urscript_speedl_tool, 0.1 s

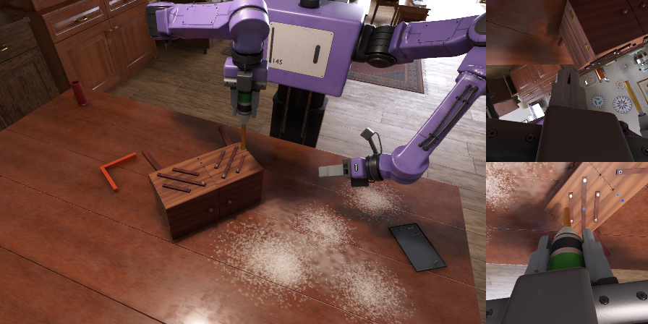R 16 422 631, -1 100 -1, -99 -1 12, 37. L 244 598 596, -74 54 40, -67 -55 -49, 2. Base. Camera 785, 2 69 73, 100 -3 0

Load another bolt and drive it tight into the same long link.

speedl(in_tool([-0.051, -0.076, -0.031, 0.00, 0.00, 0.00]), a=5) # right
rq_move(182) # right
speedl(in_tool([-0.107, 0.088, 0.133, -0.23, -0.50, -0.98]), a=5) # left
rq_move(255) # left
set_base([0.000, 0.000, 0.00])
